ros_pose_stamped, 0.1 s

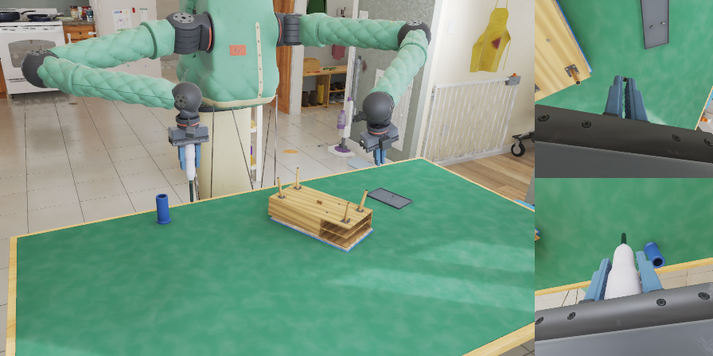R 608 -403 232, 0 0 -100, -1 -100 0, 35. L 824 155 234, -17 33 -93, 15 94 30, 6. Base. Camera 1829 -773 766, -81 42 -42, 45 89 2
right_pose: {position: {x: 0.6084, y: -0.4027, z: 0.2325}, orientation: {x: 1.000, y: -0.003, z: -0.002, w: 0.001}}
right_gripper: {position: 0.0346}
left_pose: {position: {x: 0.8242, y: 0.1547, z: 0.2337}, orientation: {x: -0.060, y: -0.980, z: -0.161, w: 0.097}}
left_gripper: {position: 0.0055}
base: {forward: 0.0000, left: 0.0000, turn_left: 0.000}

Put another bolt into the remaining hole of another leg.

right_pose: {position: {x: 0.6084, y: -0.4026, z: 0.2323}, orientation: {x: 1.000, y: -0.003, z: -0.002, w: 0.001}}
right_gripper: {position: 0.0002}
left_pose: {position: {x: 0.8464, y: 0.1217, z: 0.2164}, orientation: {x: -0.138, y: -0.977, z: -0.127, w: 0.100}}
left_gripper: {position: 0.0004}
base: {forward: -0.0001, left: 0.0000, turn_left: 0.000}
